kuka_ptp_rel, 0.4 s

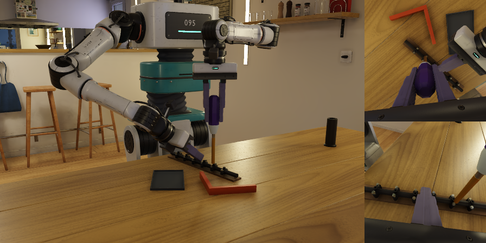R joints 41 52 -74 92 -61 52 -91, 371 -105 38, -14 79 -60, 99 17 0, 0. L joints 83 -6 -87 72 -98 91 48, 439 -97 178, 0 0 -100, -50 -87 0, 31. Torso joints 403. Base. Camera 1261 -707 379, -84 51 -20, 52 86 0

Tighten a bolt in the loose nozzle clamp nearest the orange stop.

R: GRIP(0.2)
L: PTP_REL {A1 -0.32, A2 -0.74, A3 -0.29, A4 -0.68, A5 -0.26, A6 -0.35, A7 0.08}
L: GRIP(0.0)
